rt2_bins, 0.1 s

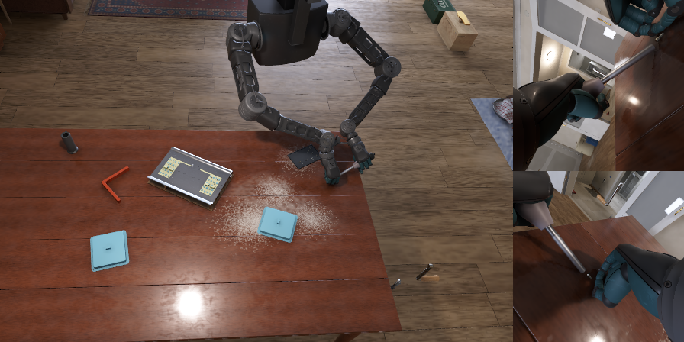R 601 27 -5, 0 0 -100, 100 7 0, 0, tips 18 40 106, 20 51 107, 7 44 71, -10 41 62. L 620 206 23, 57 36 -74, -82 30 -49, 0, tips 36 -63 103, 20 -35 71, 5 -33 71, -9 -30 65. Base. Camera 1391 -763 1419, -53 27 -80, 35 93 8

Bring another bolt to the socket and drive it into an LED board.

0 128 128 128 128 128 128 255 128 128 128 128 128 128 128 128 127 128 128 128 128 128 128 128 128 128 255 128 128 128 128 128 128 128 128 128 128 128 128 128 128 128
